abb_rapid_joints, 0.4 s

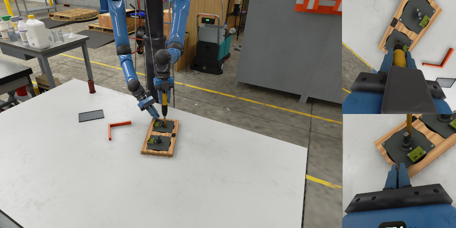R joints -24 16 60 40 -40 123, 565 105 41, 40 64 -66, 85 -53 1, 7. L joints -7 33 76 -4 -100 26, 648 164 199, 14 5 -99, 34 -94 0, 31. Torso joints 734. Base. Camera 1657 290 791, -83 -8 -55, -9 100 1
T_ROB_R: MoveAbsJ [-24.2,16.2,59.9,40.3,-40.3,122.8], vmax, fine, tool0;
T_ROB_R: g_MoveTo 7.5;
T_ROB_L: MoveAbsJ [-6.7,32.7,75.7,-4.0,-100.4,25.5], vmax, fine, tool0;
T_ROB_L: g_MoveTo 30.6;
Set_torso [734.5];
Set_base [0.0,0.0,0.0];

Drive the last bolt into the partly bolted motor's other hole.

T_ROB_R: MoveAbsJ [-24.2,16.5,58.9,40.2,-40.2,122.7], vmax, fine, tool0;
T_ROB_R: g_MoveTo 8.7;
T_ROB_L: MoveAbsJ [-6.7,33.0,74.9,-3.9,-100.3,25.4], vmax, fine, tool0;
T_ROB_L: g_MoveTo 0.0;
Set_base [0.1,0.0,0.0];
